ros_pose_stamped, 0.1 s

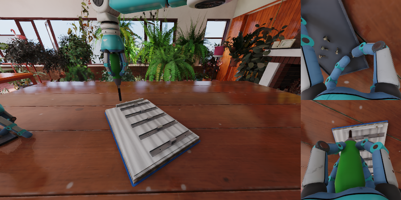R 591 -80 168, 1 -1 -100, -70 -71 0, 26, tips 0 -21 122, 20 0 122, 0 19 122, -21 0 122. L 558 295 4, 0 0 -100, 93 -38 0, 10, tips 0 12 111, 95 0 110, 0 -12 111, -92 0 112. Base. Head -24 25. Camera 162 -37 239, 83 -36 -42, -40 -92 0
right_pose: {position: {x: 0.5914, y: -0.0798, z: 0.1681}, orientation: {x: 0.924, y: -0.381, z: 0.006, w: 0.001}}
right_gripper: {position: 0.0265}
right_thumb: {thumb_x: 0.0000, thumb_y: -0.0207, thumb_z: 0.1219}
right_index: {index_x: 0.0201, index_y: 0.0000, index_z: 0.1221}
right_middle: {middle_x: 0.0000, middle_y: 0.0192, middle_z: 0.1225}
right_ring: {ring_x: -0.0207, ring_y: 0.0000, ring_z: 0.1220}
left_pose: {position: {x: 0.5583, y: 0.2947, z: 0.0041}, orientation: {x: -0.830, y: -0.558, z: -0.002, w: 0.000}}
left_gripper: {position: 0.0103}
left_thumb: {thumb_x: 0.0000, thumb_y: 0.0119, thumb_z: 0.1109}
left_index: {index_x: 0.0947, index_y: 0.0000, index_z: 0.1100}
left_middle: {middle_x: 0.0000, middle_y: -0.0118, middle_z: 0.1114}
left_ring: {ring_x: -0.0920, ring_y: 0.0000, ring_z: 0.1122}
base: {forward: 0.0000, left: 0.0000, turn_left: 0.000}
head: {pan: -0.415, tilt: 0.437}

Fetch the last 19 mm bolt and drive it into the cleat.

right_pose: {position: {x: 0.5911, y: -0.0804, z: 0.1652}, orientation: {x: 0.924, y: -0.381, z: 0.006, w: 0.002}}
right_gripper: {position: 0.0115}
right_thumb: {thumb_x: 0.0010, thumb_y: 0.0103, thumb_z: 0.1009}
right_index: {index_x: -0.0199, index_y: -0.0010, index_z: 0.0891}
right_middle: {middle_x: 0.0030, middle_y: -0.0217, middle_z: 0.0865}
right_ring: {ring_x: 0.0173, ring_y: -0.0010, ring_z: 0.0920}
left_pose: {position: {x: 0.5581, y: 0.2947, z: 0.0042}, orientation: {x: -0.830, y: -0.558, z: -0.002, w: 0.000}}
left_gripper: {position: 0.0105}
left_thumb: {thumb_x: 0.0000, thumb_y: 0.0115, thumb_z: 0.1113}
left_index: {index_x: 0.0969, index_y: 0.0000, index_z: 0.1078}
left_middle: {middle_x: 0.0000, middle_y: -0.0119, middle_z: 0.1114}
left_ring: {ring_x: -0.0957, ring_y: 0.0000, ring_z: 0.1083}
base: {forward: 0.0000, left: 0.0000, turn_left: -0.001}
head: {pan: -0.417, tilt: 0.437}
